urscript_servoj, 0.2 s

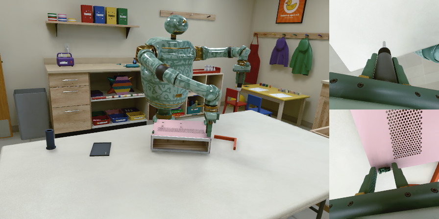R joints 84 19 -95 45 -118 90 132, 622 -221 116, 0 0 -100, -74 67 0, 36. L joints 105 76 -93 119 132 -114 36, 395 361 291, 1 0 -100, -71 -70 -1, 33. Torso joints 344. Base. Camera 1373 -1167 600, -73 62 -30, 64 77 4
servoj([1.4721, 0.3403, -1.6535, 0.7808, -2.0637, 1.5703, 2.3001]) # right
rq_move(173) # right
servoj([1.8371, 1.3270, -1.6204, 2.0839, 2.3030, -1.9911, 0.6272]) # left
rq_move(179) # left
set_torso([0.344])
set_base([0.000, 0.000, 0.0000])

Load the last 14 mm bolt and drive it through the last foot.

servoj([1.4919, 0.3943, -1.6559, 0.8632, -2.0709, 1.5887, 2.3380]) # right
servoj([1.8391, 1.3275, -1.6193, 2.0851, 2.3061, -1.9926, 0.6288]) # left
rq_move(255) # left
set_base([0.000, 0.000, 0.0002])
